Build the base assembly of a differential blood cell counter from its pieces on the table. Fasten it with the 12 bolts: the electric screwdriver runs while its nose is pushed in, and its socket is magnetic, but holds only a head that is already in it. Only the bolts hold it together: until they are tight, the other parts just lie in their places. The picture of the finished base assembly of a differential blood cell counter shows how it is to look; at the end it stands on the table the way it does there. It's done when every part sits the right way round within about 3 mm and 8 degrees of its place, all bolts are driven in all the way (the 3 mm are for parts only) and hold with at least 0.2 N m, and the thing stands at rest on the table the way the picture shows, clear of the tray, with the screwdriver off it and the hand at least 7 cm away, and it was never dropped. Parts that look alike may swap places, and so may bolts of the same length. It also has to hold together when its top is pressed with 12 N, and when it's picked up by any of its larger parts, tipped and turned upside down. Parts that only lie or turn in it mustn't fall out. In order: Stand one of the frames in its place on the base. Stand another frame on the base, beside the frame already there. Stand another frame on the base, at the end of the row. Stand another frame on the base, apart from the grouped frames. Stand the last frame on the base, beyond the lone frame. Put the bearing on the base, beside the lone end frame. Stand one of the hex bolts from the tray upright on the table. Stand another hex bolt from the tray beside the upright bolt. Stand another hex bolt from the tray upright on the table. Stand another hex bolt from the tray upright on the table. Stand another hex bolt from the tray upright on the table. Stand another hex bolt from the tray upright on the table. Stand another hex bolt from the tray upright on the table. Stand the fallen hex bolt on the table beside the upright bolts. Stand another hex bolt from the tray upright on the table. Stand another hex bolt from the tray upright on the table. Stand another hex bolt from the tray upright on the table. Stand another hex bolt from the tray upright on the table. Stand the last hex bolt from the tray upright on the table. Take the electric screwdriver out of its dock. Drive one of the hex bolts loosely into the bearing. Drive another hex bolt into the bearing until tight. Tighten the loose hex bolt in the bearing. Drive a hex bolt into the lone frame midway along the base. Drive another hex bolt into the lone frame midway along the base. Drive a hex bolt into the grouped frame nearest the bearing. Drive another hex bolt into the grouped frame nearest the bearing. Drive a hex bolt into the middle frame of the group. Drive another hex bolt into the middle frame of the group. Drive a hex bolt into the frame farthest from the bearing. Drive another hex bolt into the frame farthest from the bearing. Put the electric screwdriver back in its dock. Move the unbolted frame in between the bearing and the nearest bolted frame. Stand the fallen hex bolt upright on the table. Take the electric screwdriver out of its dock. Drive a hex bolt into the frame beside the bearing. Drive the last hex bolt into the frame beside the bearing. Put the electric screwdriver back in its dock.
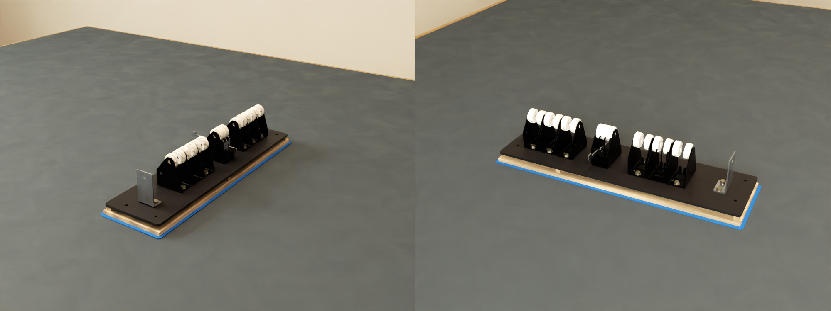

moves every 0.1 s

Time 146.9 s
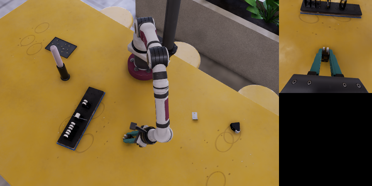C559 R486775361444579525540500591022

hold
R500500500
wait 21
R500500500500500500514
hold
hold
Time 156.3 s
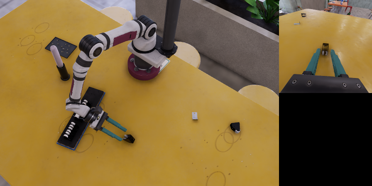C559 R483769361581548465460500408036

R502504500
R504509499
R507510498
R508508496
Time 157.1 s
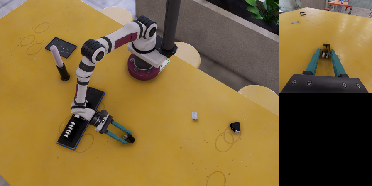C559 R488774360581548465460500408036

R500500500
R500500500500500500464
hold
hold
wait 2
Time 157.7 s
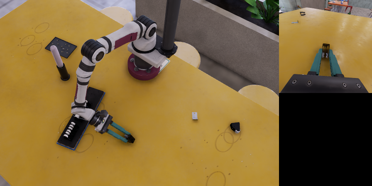C559 R488774360581548465460500408022

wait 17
R500498500
R501491499501501499500
R501484498503503498500
R503483497508507495500
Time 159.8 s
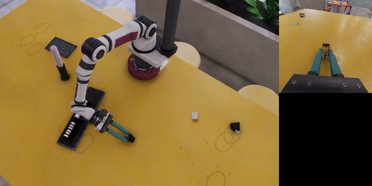C559 R489771359580548465459502409022

R505487496513511492500
R507492496518515489500
R508495496520517487500
R508496495521517487500
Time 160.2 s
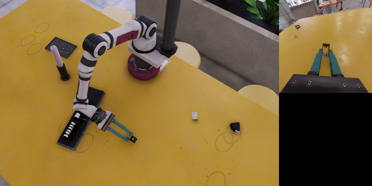C559 R491767358580545460444529422022

R507496495521517487500
R507497496520517486500
R507497496520517486500
R506498496521517486500
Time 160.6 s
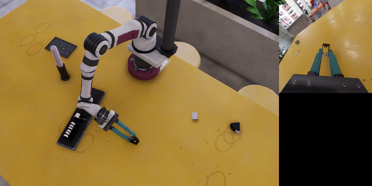C559 R494765356578543454438560450022

R505498496521517486500
R505497497520517485500
R505497497520516485500
R504498497520516485500
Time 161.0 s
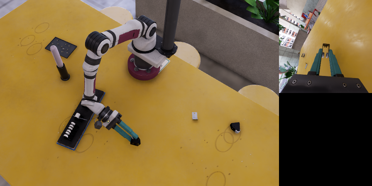C559 R496764354575541449445582486022

R504499498520516485500
R504499499520516484500
R504499499520516484500
R504500499520516484500
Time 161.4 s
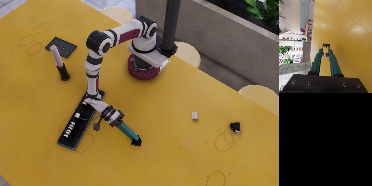C559 R498764354572540444466591522022

R503500499520516484500
R503500499519516484500
R503500500519516484500
R503501501519516484500
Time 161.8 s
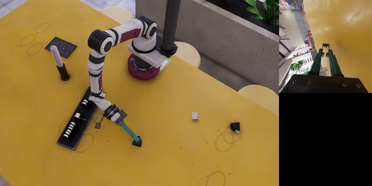C559 R499764353568541439495586551022

R503501501519516484500
R502501501519517483500
R502501502519517483500
R501501502518516483500
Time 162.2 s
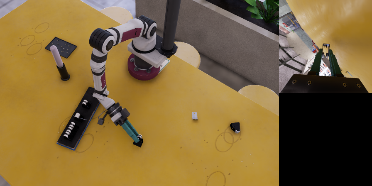C559 R500764354563542435528566570022

R501502502518516483500
R502502502518517483500
R502502503518517483500
R502501504518517483500
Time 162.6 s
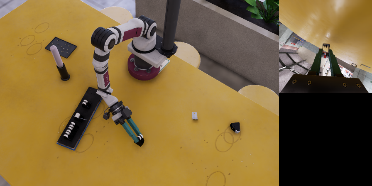C559 R501765355558545432558536573022

R501502504517517483500
R501504504516516484500
R501508503513513486500
R501512502508508491500
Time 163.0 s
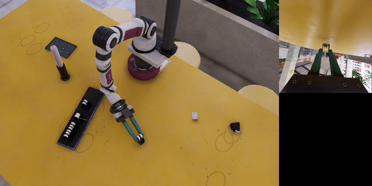C559 R501767356553548430578505562022

R500514501504504496500
R500510501
R500505501
hold
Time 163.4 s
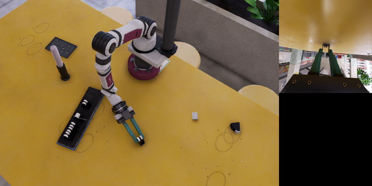C559 R501771357552548430580500560022

hold
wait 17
R500500500500500500515
R500500500500500500514
hold
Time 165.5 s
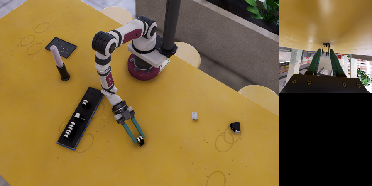C559 R501771357552548430580500560037

hold
hold
R497494503
R493487507
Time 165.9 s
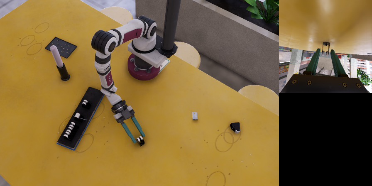C559 R501769357552548430580500560036

R493477509499499501500
R496470510498496502500
R502464508496491504500
R508461505494487507500
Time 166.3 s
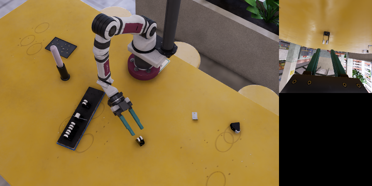C559 R500757361555548432575506565036

R515464504492482510500
R520469504490478512494
R521475505489476513500
R520479506488476513500
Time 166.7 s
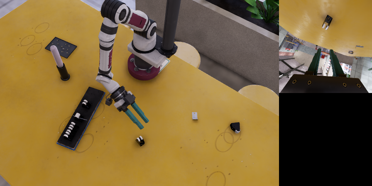C559 R508745363565551443550528582030

R517484507488476512500
R515487508488476512500
R514491508487476512500
R513493508487476511500
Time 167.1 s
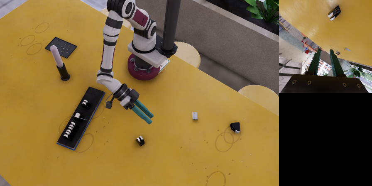C559 R514740367572554457514549586030

R512495508487476511500
R510497509487476511500
R508499509486476510500
R506501509487476510500
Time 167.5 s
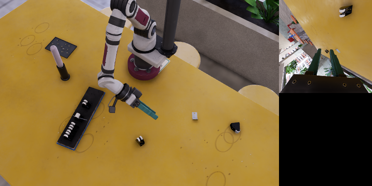C559 R517739371576559471478564574030

R505502509487476510500
R505503509487476510500
R504504508486476509500
R503505508486475509500
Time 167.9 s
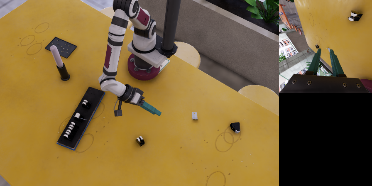C559 R519741374574565485447571547030

R501506508487475509500
R500507507487476509500
R498508506487476508500
R497508505487475508500
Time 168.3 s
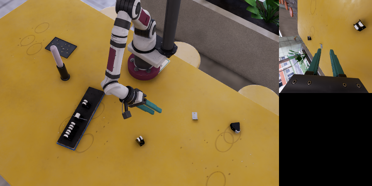C559 R519744377569572497428569511030

R496509504487475508500
R496509503487475507500
R496509503487475507500
R496508501487475507500
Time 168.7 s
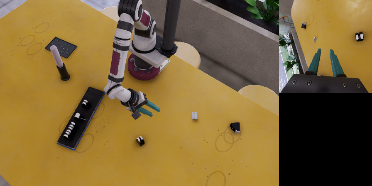C559 R517747378560580506424559472030

R495509500488474507500
R493510499488474507500
R491509498488474507500
R490508496488474507500
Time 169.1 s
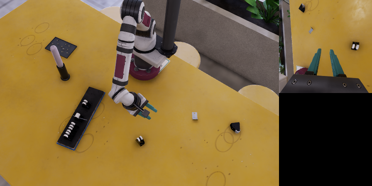C559 R514751378549586512437544437030

R490508495489474507500
R491509494489474506500
R491508493489474506500
R491507492490474507500
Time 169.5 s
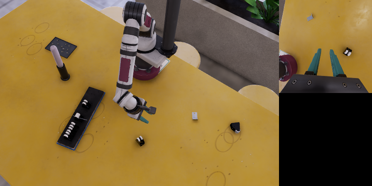C559 R510755375536592514463528412030

R490506491490474507500
R490507490490473507500
R490507489490473507500
R491506487491473507500
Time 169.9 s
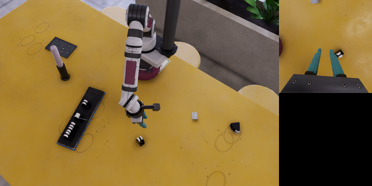C559 R506757371522597512497513401030

R491505486492473507500
R491504486492473507500
R492503484491473507500
R493502482492473508500
